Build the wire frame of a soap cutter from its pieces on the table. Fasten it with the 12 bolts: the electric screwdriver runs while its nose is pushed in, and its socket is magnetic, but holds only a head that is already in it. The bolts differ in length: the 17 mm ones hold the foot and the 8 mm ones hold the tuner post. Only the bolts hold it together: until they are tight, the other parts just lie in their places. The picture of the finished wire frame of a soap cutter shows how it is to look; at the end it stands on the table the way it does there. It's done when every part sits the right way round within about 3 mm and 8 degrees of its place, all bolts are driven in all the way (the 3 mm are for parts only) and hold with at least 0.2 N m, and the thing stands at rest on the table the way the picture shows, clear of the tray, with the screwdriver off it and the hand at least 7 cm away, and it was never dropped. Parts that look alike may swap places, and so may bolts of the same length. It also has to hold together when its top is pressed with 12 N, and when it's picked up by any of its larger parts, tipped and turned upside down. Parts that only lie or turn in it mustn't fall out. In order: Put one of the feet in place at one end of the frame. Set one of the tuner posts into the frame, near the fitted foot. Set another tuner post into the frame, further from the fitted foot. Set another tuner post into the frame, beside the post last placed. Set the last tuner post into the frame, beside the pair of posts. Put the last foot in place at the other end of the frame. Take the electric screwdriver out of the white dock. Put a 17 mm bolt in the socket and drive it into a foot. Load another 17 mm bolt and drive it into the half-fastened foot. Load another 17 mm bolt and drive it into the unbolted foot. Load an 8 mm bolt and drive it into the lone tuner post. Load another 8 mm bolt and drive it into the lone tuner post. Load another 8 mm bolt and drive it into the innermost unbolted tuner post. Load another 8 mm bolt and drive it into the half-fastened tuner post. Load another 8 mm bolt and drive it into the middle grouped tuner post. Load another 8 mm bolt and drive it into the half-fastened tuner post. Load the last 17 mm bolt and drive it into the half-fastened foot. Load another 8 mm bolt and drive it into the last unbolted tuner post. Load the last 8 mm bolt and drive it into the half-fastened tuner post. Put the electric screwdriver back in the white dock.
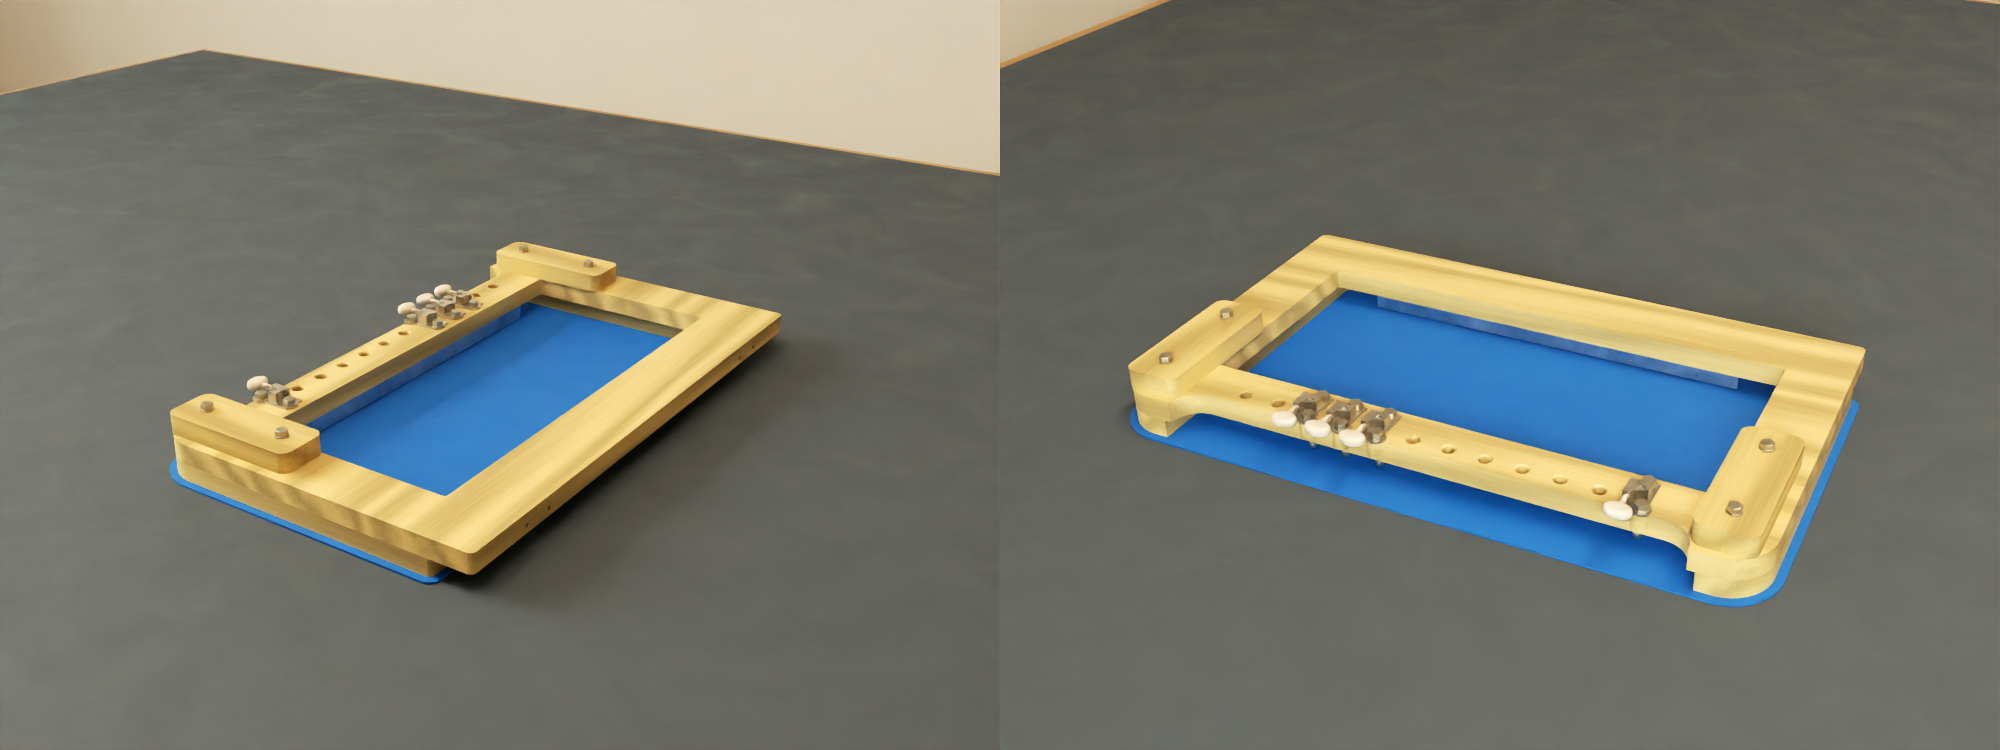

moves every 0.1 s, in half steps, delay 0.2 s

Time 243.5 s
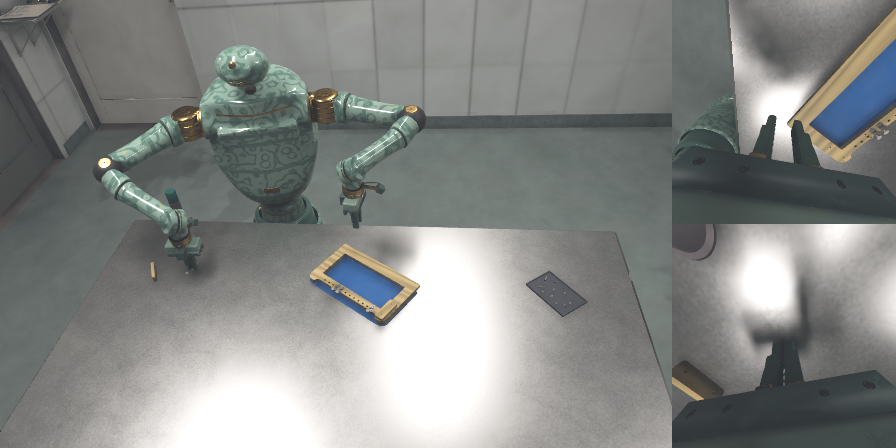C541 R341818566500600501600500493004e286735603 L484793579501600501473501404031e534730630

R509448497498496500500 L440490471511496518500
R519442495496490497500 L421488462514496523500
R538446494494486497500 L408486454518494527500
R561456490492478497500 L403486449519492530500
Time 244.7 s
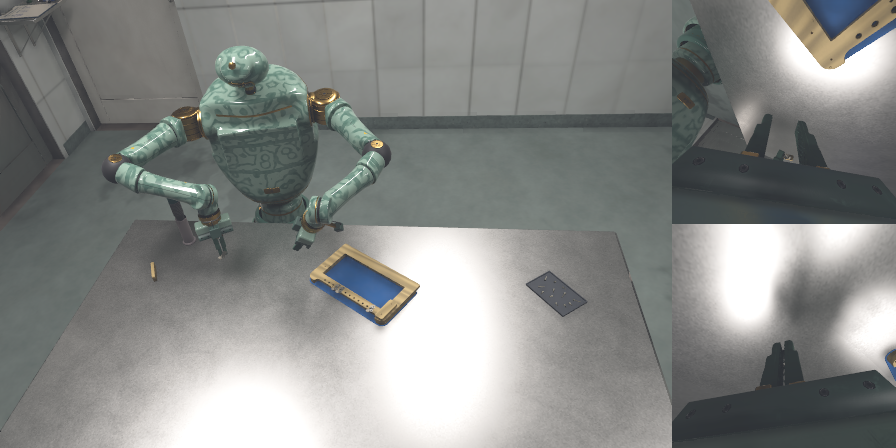C541 R376798560508598483592499539004e304725588 L434785553451582531478523405034e501739596

R600486485480462501500 L457502489506498511500
R592486485481466503500 L474506498
R582488486483470503500 L485508504
R563490488486478502500 L493506505500498500500
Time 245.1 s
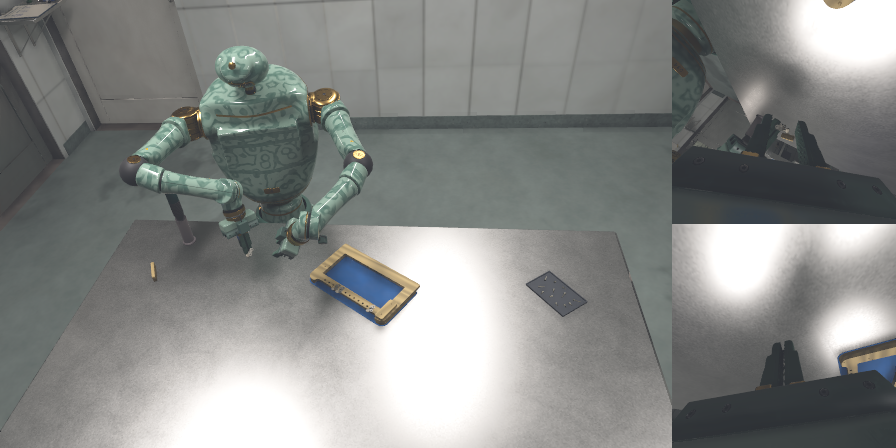C541 R398795556514595473577507563004e321723581 L420785547441572537477529407034e488742591

R542492493490484500500 L495504503
R521496495494492501500 L497502504
R508500499
R502500500
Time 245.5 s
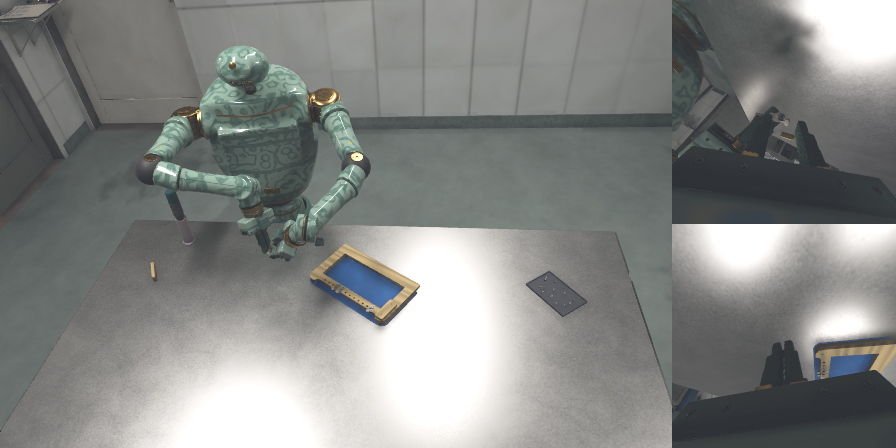C541 R412793554517592466565516575004e333721578 L418786548440571537478530407034e487744590

hold
hold
hold
hold
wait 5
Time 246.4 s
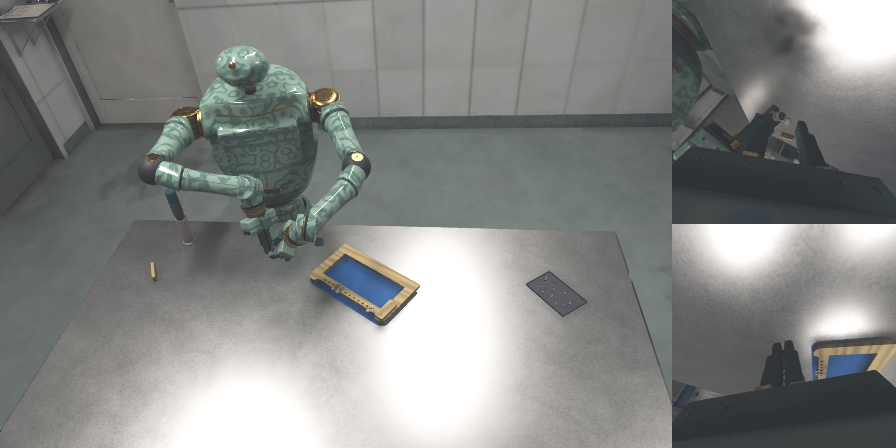C541 R413793554517592465564517575004e335721578 L418787548440571537478530407034e487744591

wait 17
L500500502
L497502506500500498500
L495504507502500498500
L495504507502500498500
L495504505
L495506505500500498500
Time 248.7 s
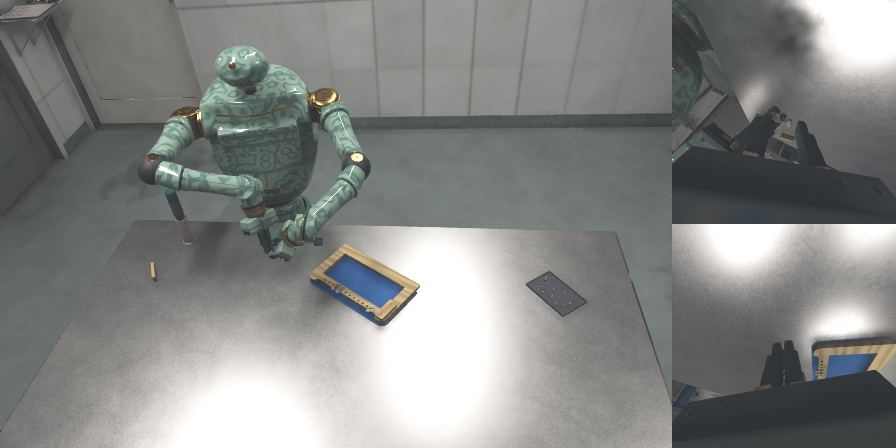C541 R413793554517592465564517575004e335721578 L417787549441571538478531407034e487744591

L495506505
L493506505
L493506503
L493506503
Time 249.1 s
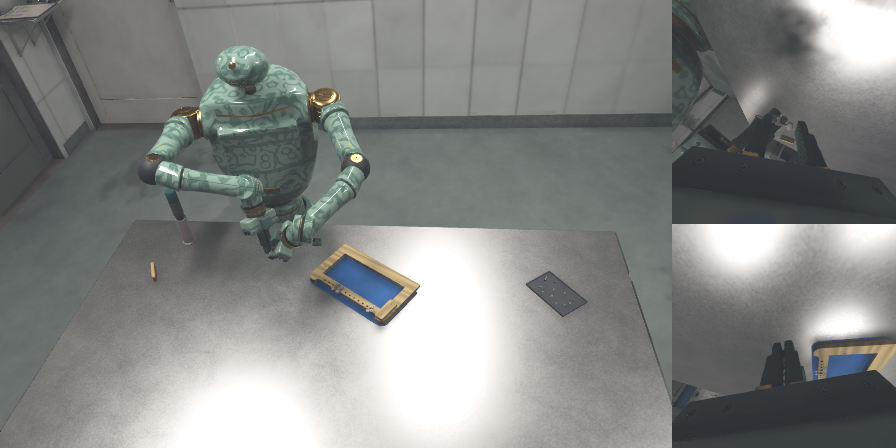C541 R413793554517592465564517575004e335721578 L416789550442572538479532408034e487745591

L495504503
L502496500
R502496500 L502496500
hold
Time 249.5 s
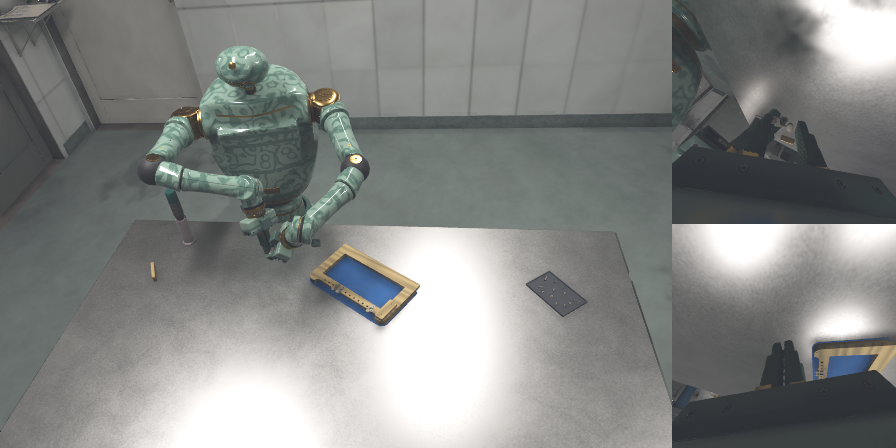C541 R413794554517592465564517575004e335721578 L415790550442572538478532408033e486745591

hold
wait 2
L500498502500500500467
hold
hold
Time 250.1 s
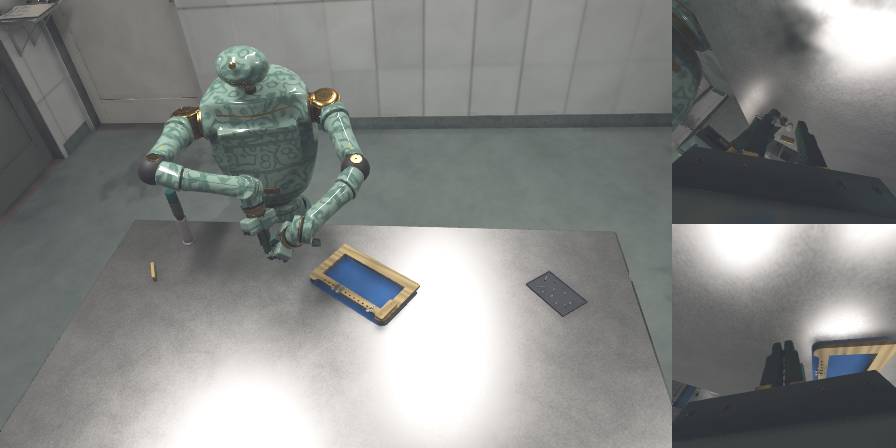C541 R413793554517592465564517575004e335721578 L416789550442572538479532408034e486745591

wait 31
R500500502500500500518
hold
hold
hold
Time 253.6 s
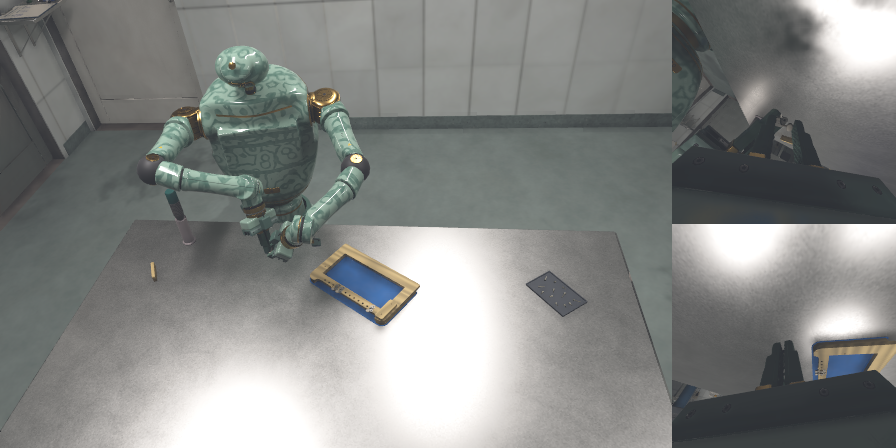C541 R413793554517592465564517575004e335721578 L416789550442572538479532408024e486745591

R500498502
R500494502 L500498500
R497490504 L502496498
R495484507 L507494497
R492478509500504498524 L511492496498502500500
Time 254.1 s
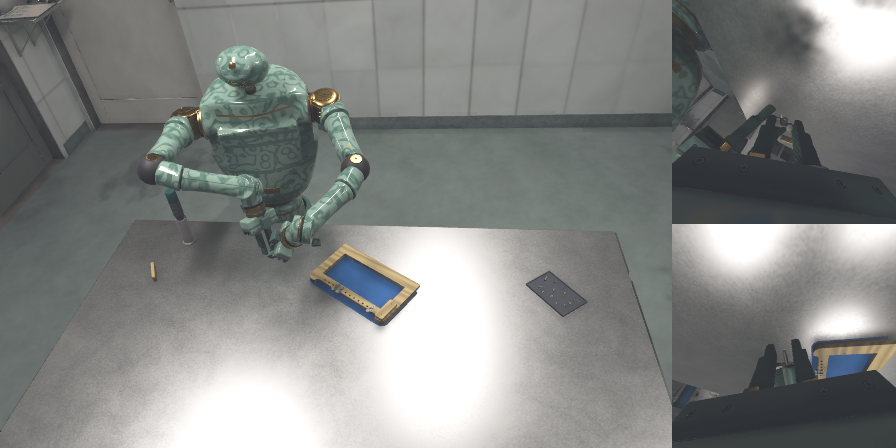C541 R413793554517592465564517575022e335721578 L416789550442572538479532408024e486745591

R484476511503510496500 L519494493494504497500
R476480512505518495500 L528498489489506494500
R466488510508530491500 L539502484484510489500
R458498511510538488500 L547508484478514486500
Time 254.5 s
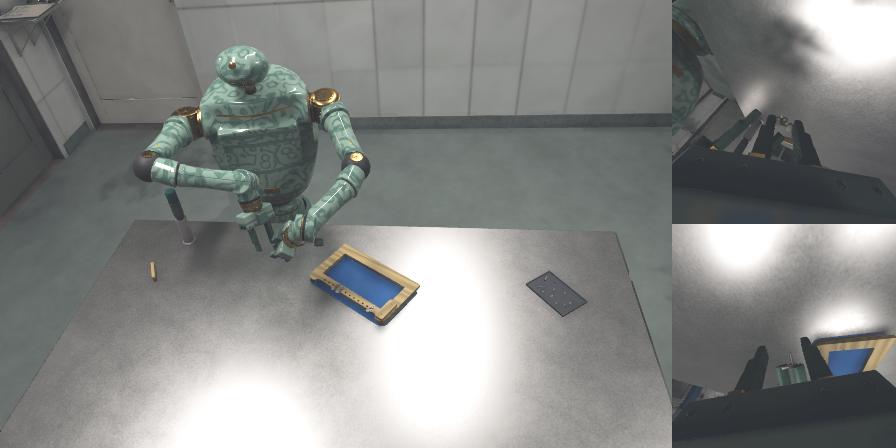C541 R410789556517592465568514572046e332719579 L419788548443574537477529407024e487744590

R452504510513544486500 L552514480474518483500
R446508507515550486500 L557516477472520483500
R444510507515552486500 L561516478473520481500
R444510509515552486500 L561516478475522480500
